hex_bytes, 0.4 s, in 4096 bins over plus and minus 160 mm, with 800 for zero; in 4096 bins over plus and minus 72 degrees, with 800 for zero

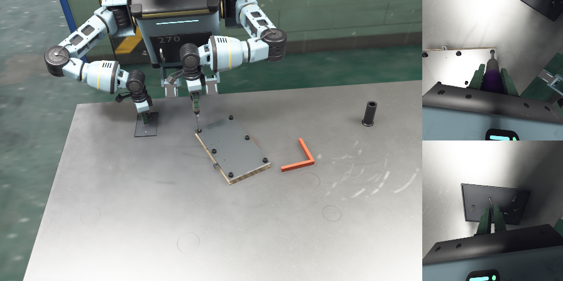R -381 1252 1390, -1 100 -1, -33 0 95, 8. L -145 1092 1306, -1 100 -1, -19 1 98, 34. Base. Camera 1287, -5 71 70, 100 8 0

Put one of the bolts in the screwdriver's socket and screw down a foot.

800800800800800800EA981D7FA7FF800800800FF4800800800
